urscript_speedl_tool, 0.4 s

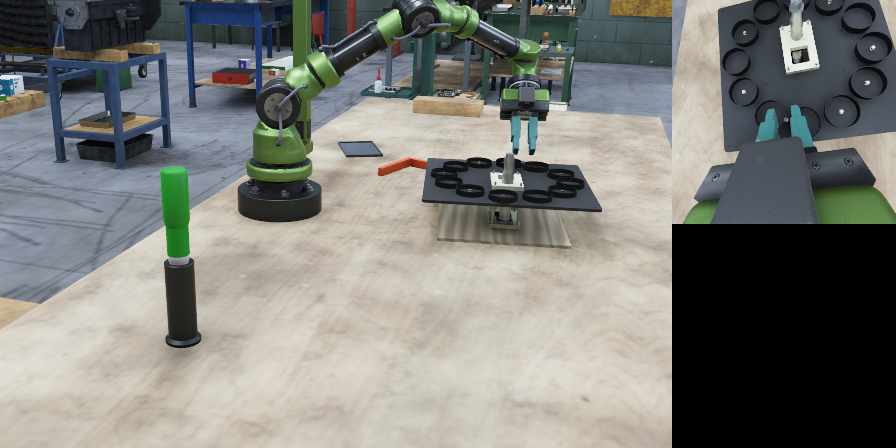R 387 377 1559, -8 76 -64, -99 1 13, 21. Camera 504, 0 33 94, 100 -1 0

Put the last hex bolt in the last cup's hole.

speedl(in_tool([-0.002, -0.004, 0.006, -0.23, -1.00, 0.42]), a=5)
rq_move(198)
